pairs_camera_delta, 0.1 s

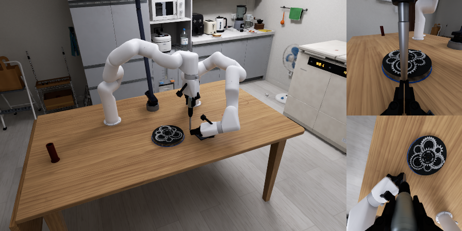R 103 -82 1345, 3 86 52, -69 -36 63, 34. L 132 104 1454, -94 19 27, 14 -51 85, 2. Camera 902, -3 -86 -52

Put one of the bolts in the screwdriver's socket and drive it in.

R: position x=+0 y=+1 z=+1 rotation rx=-0.1 ry=+0.1 rz=+0.1 grip=-12 | L: position x=-1 y=-1 z=-1 rotation rx=+0.0 ry=+0.0 rz=+0.2 grip=-2
